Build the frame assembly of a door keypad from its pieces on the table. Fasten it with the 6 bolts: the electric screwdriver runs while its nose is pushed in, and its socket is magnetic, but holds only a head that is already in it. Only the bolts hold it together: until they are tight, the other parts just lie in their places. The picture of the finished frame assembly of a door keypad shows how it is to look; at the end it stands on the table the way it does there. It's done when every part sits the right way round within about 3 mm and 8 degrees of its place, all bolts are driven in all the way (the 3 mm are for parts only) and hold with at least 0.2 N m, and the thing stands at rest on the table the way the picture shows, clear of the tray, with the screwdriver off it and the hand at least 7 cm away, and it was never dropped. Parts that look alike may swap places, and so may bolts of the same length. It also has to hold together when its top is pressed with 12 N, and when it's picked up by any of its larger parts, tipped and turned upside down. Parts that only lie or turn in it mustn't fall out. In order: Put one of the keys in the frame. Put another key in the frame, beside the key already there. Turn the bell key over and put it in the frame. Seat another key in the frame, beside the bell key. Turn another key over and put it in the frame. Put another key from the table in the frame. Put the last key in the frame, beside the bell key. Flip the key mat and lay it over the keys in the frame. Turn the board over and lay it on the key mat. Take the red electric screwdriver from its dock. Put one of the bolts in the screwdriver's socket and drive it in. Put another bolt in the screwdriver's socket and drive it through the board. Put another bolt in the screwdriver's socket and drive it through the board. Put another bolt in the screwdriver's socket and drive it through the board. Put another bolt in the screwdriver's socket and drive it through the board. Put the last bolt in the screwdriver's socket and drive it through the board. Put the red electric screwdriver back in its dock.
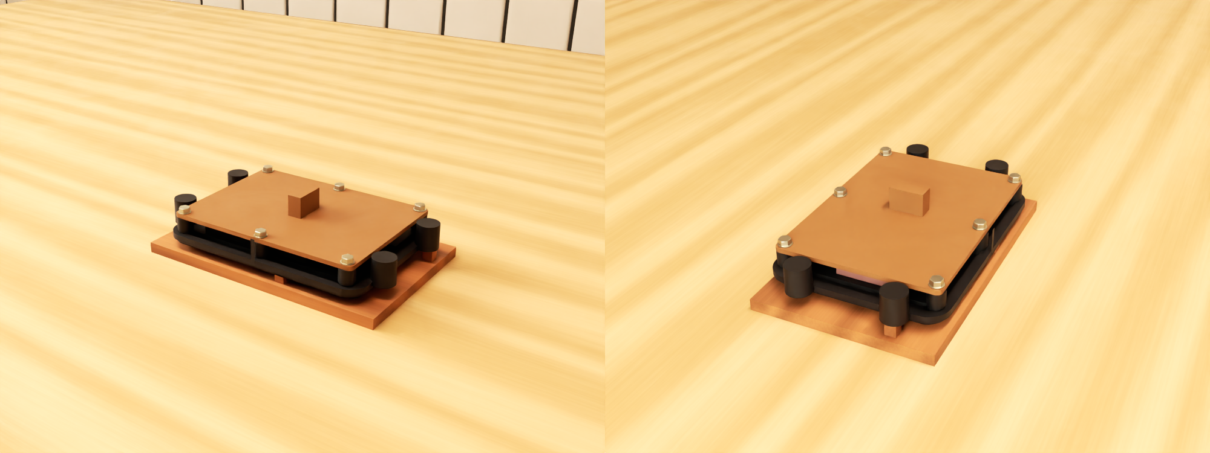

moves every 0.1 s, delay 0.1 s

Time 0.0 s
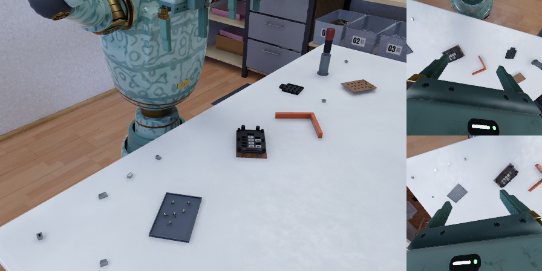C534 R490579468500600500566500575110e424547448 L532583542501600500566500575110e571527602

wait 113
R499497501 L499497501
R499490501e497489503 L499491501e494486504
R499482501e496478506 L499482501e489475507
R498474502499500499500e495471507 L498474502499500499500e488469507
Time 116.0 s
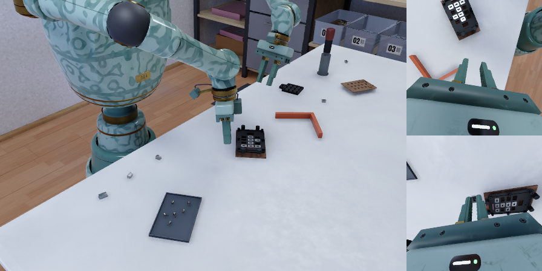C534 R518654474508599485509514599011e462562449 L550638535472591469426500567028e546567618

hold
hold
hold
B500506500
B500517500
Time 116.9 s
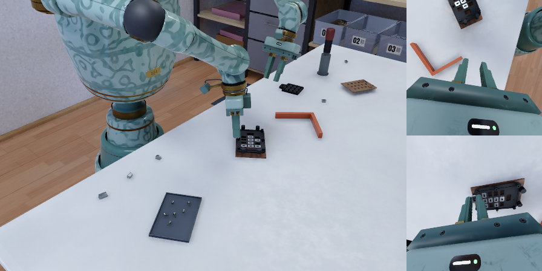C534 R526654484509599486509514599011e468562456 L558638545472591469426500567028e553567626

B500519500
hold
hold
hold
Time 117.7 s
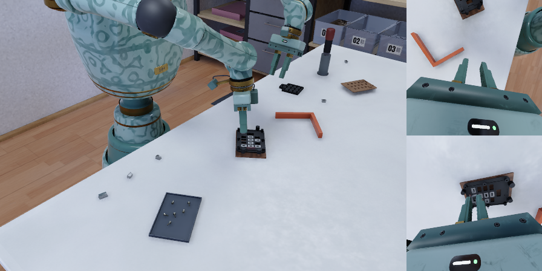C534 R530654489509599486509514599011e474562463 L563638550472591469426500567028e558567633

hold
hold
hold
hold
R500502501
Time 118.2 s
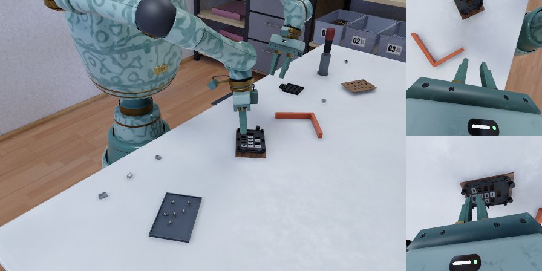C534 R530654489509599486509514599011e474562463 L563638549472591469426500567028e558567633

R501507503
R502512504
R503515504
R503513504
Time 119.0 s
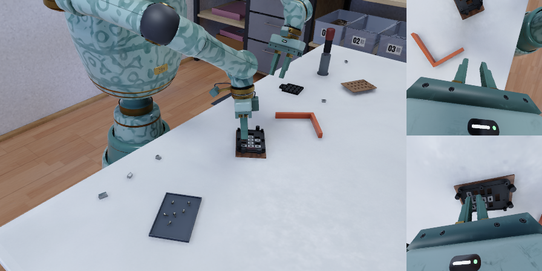C534 R532661490509599486509514599011e476567466 L563638549472591469426500567028e558567633

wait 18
R499500500
R499501500
R500502501
R500503501
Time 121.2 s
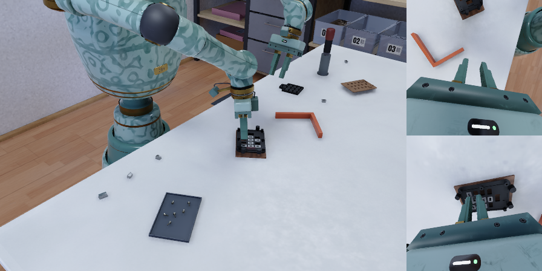C534 R531661490509599486509514599011e475567466 L563638549472591469426500567028e558567633

R499504501
R499504501
R500504500
R500504500
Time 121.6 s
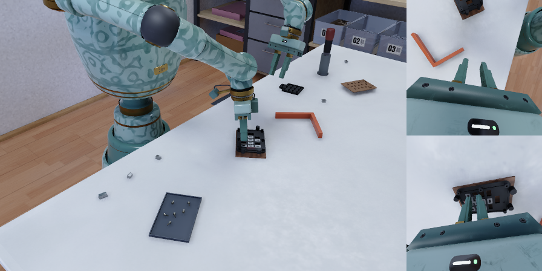C534 R532663491509599486509514599011e476568467 L563638549472591469426500567028e558567633

R500504501
R499504501
R499503500
R500502500
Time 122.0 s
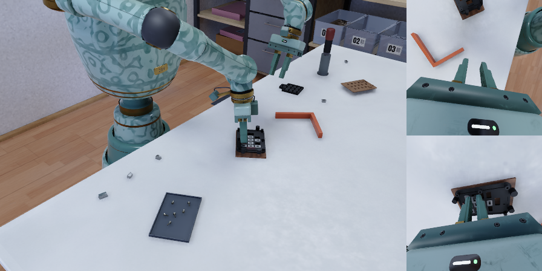C534 R531665491509599486509514599011e476570467 L563638549472591469426500567028e558567633

R500501500
R500501500
hold
hold
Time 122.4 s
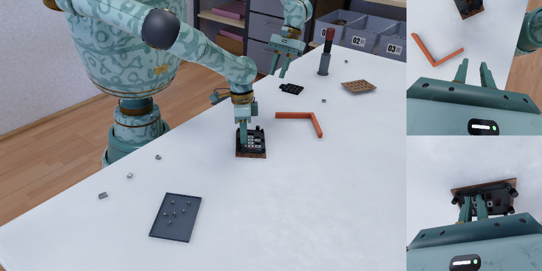C534 R532665491509599486509513599011e476571468 L562638549472591469426500567028e558567633

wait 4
R499500501
hold
R499500502
R498500502
R498500503502500501500
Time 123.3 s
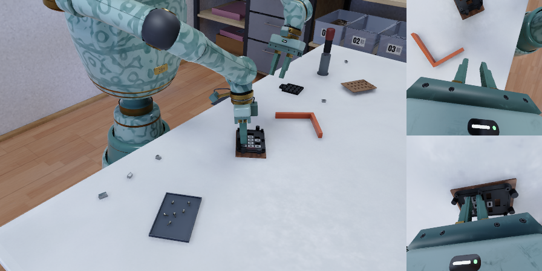C534 R531665491509599485509514599011e476571468 L563638549472591469426500567028e558567633

R499500502504500502500
R499500501506500504500
R500500500508500505500
R500501499508500505500
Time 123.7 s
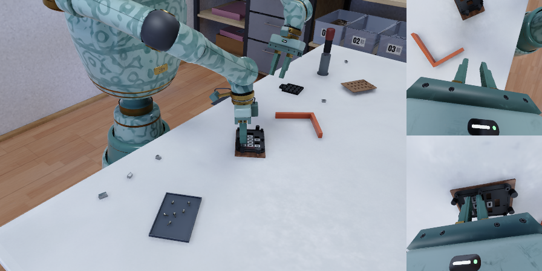C534 R531665492507599489509510599011e475572467 L563638549472591469426500567028e558567633

R501501499507500504500
hold
hold
R500499500500500500500
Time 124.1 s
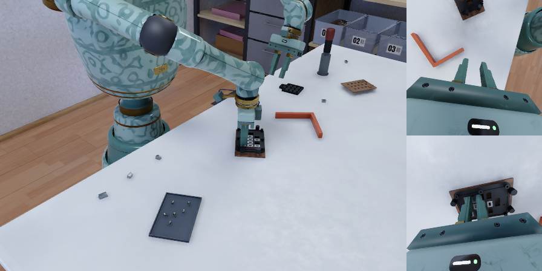C534 R531666491499600500508500600011e475574467 L562638549472591469426500567028e558567633

hold
hold
hold
R500500500500500500514
R500500500500500500505
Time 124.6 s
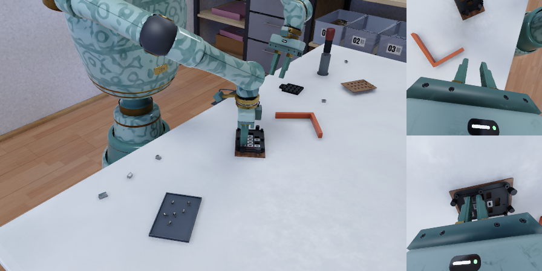C534 R531666491499600500508500600011e475574467 L563638549472591469426500567028e558567633

hold
hold
R499499500
R499496500
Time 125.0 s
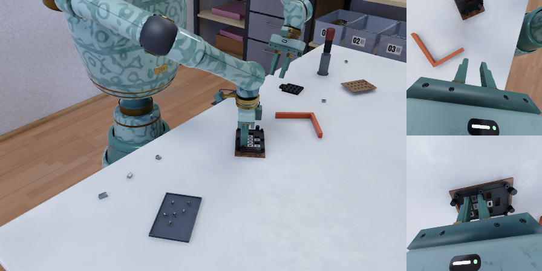C534 R532666491499600500508500600016e475574467 L563638549472591469426500567028e558567633

R500493499
R500488499
R500483500
R500484500
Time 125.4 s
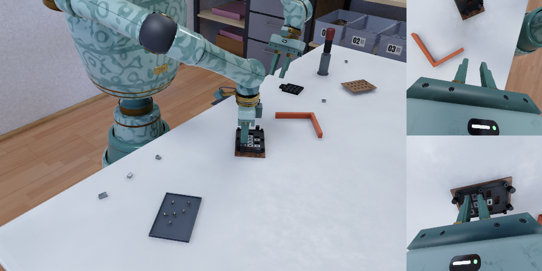C534 R532664491499600500508500600016e474572466 L563638549472591469426500567028e558567633

R499489500
R500494500
hold
hold
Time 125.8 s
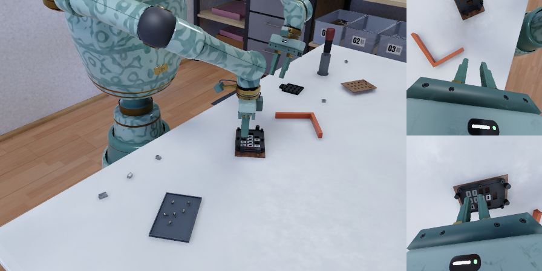C534 R532658491499600500508500600016e474568464 L563638549472591469426500567028e558567633

hold
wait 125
R498499499
R493498497500502500500
R487497494500505500534
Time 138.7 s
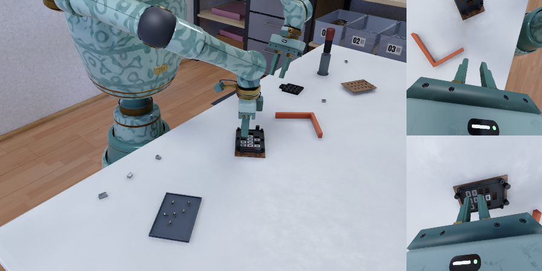C534 R532658491499600500508500600016e474568464 L563638549472591469426500567028e558567633

R477496488500512500500
R468496483500518500500
R460497477500525500500
R454499474500530500500
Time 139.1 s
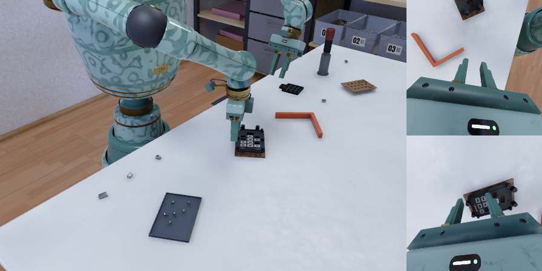C534 R522657486500600500524500597050e468565456 L563638549472591469426500567028e558567633

R451500474500532500500
R450500474500533501500
R451499474500533501500
R452499474500533501500
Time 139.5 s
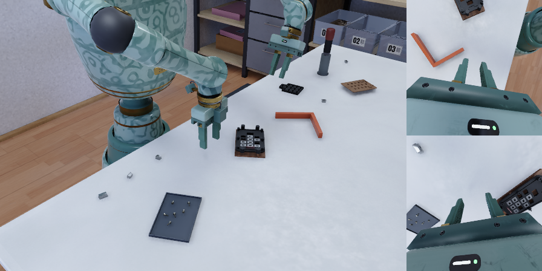C534 R502657476500600500565500576050e452563441 L563638549472591469426500567028e558567633

R452499474500533501500e449503478
R452500474500533500500
R452500475500532500500
R452500475500532501500
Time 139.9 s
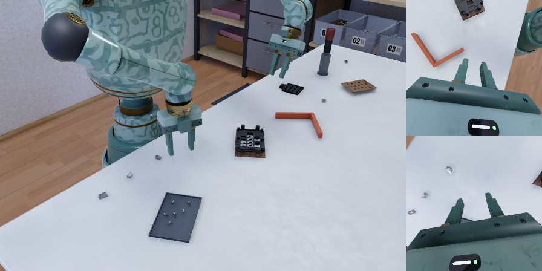C534 R482656464501600500593499536050e430563431 L563638549472591469426500567028e558567633

R452500474500533501500
R451501473500532500500
R451503473500530500500
R453505475500527501500
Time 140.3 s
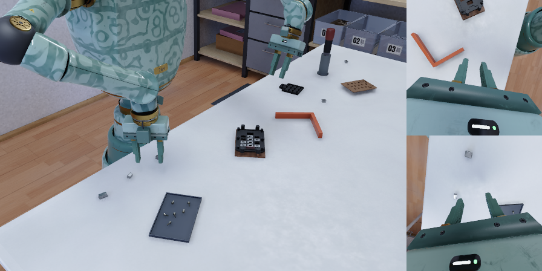C534 R462656453501600501599499489050e405564429 L563638549472591469426500567028e558567633

R458508479500521501500
R466511482499515500500
R477511488499508500500
R487509494
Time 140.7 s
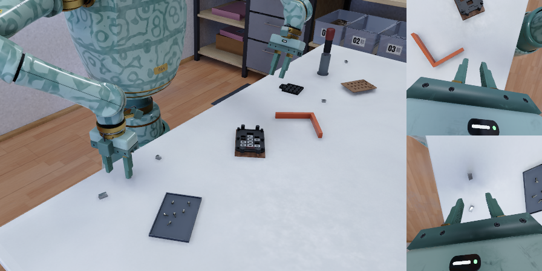C534 R444660444501600500591499457050e385564433 L562638549472591469426500567028e558567633

R494505498500500501500
hold
R500499500500500500500
hold
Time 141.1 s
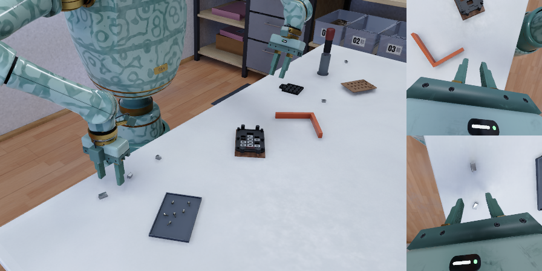C534 R440662442500600500589500455050e383564433 L562638549472591469426500567028e558567633

hold
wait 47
R500500500500500500470
R499500499500503500500
R498501497500507500500
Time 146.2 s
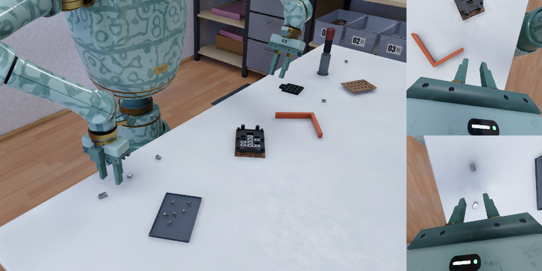C534 R440662442500600500589500455024e383564433 L562638549472591469426500567028e558567633

R496502494500513500500
R494503491500518500500
R492504489500523500500
R491506489500525500500
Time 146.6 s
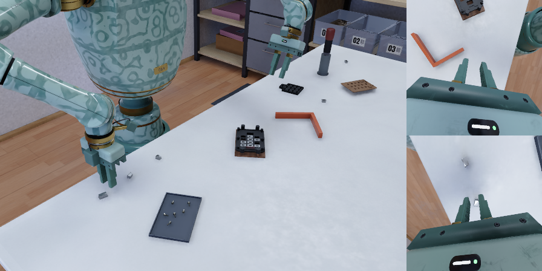C534 R438663439500600500578500437020e381565434 L562638549472591469426500567028e558567633

R493507490500522500500
R494508492500517500500
R497508495500510500500
R498507498500505500500
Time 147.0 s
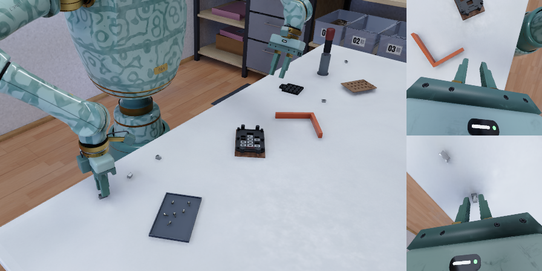C534 R436666436500600500557500418020e380566435 L562638549472591469426500567028e558567633

R499505499
R499504500
hold
hold
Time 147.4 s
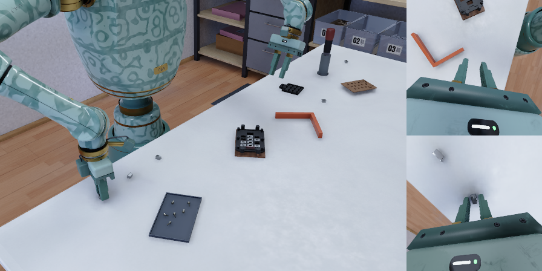C534 R435669435500600501554500416020e381567435 L562638549472591469426500567028e558567633

hold
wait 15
R500500500499500500493
hold
hold
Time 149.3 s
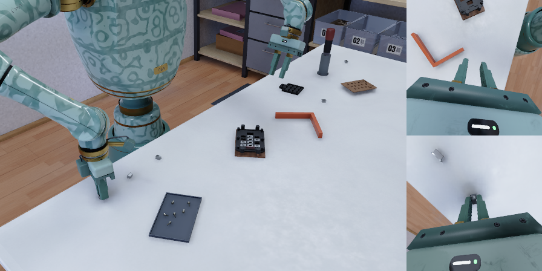C534 R436669435500600500554500416013e381567435 L562638549472591469426500567028e558567633

hold
R500499500500500500497
hold
R500499500500500500497
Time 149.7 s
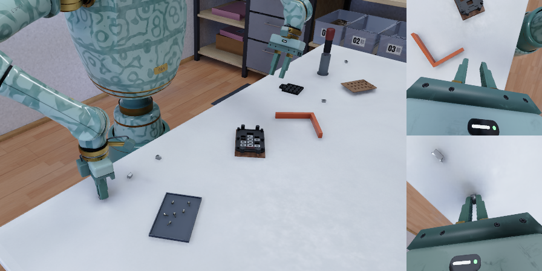C534 R436669435500600500554500416010e381567435 L562638549472591469426500567028e558567633

hold
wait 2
R500498501 L499499499499500501504
R499493501 L496499494497500503500
R500485501501500499500 L491498487493500506497
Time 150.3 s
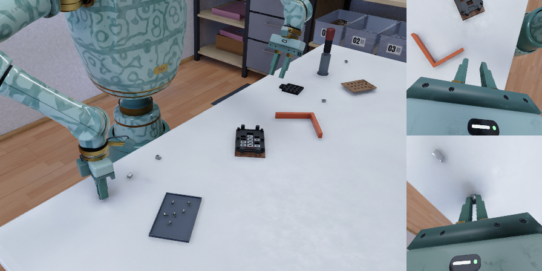C534 R436669435500600500554500416010e381567435 L562638549472591469426500567032e558567633

R503477502502500499500 L484497479488500510500
R508472506503499497500 L479496472483500515500
R516471511506499494500 L475495465479500519500
R525474517510498491500 L473495460476499521500
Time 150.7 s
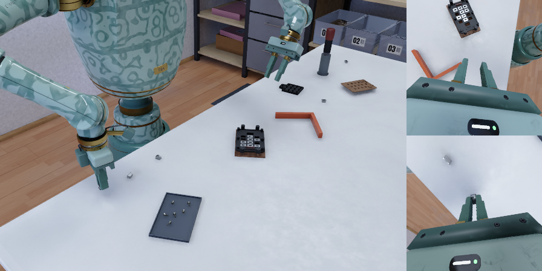C534 R437660436503600502554500416010e376564436 L556637541459579455426500567029e559570631

R534480522513497488500e506495496 L472496458475499521500
R540485526515496486500 L472496457475499522500
R541487528516496485500 L471496457475499522500
R542487530517496484500 L471495459476499520500
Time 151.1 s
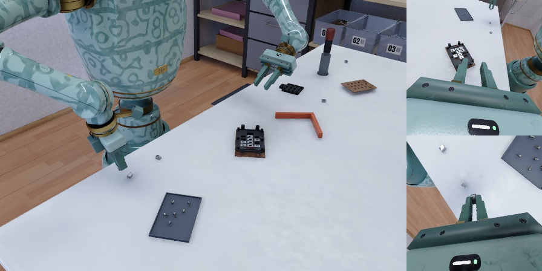C534 R451651445518596519558505419010e378562435 L544636523440544433426500567029e558584624

R542488530517497483500 L471496463480499517500e484540471
R543489529516497483500 L474497468485499513500
R542489528515497483500 L479498475490499508500
R541489528515497482500 L484499482494500505500
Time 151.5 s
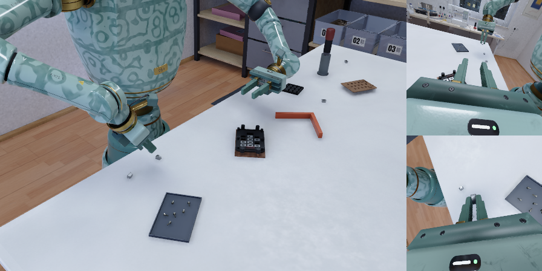C534 R468646457537582542564510424010e385565433 L533634507434507426425500567029e552601612

R541489529515497482500 L490499489
R542490530515498482500 L494499494
R542489530515498482500
R541489530515499482500 L499499500
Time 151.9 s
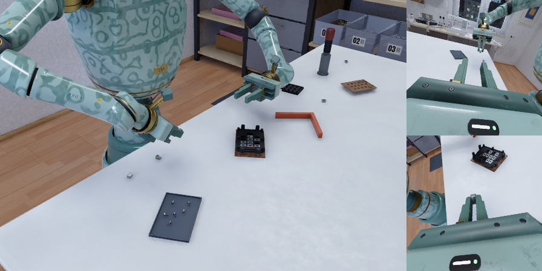C534 R484642467551563558570509429010e394574432 L528634502433500425425500567029e550605607

R541489530515499482500 L500499500
R541490531515499482500
R541490531515500482500
R540490531513500483500
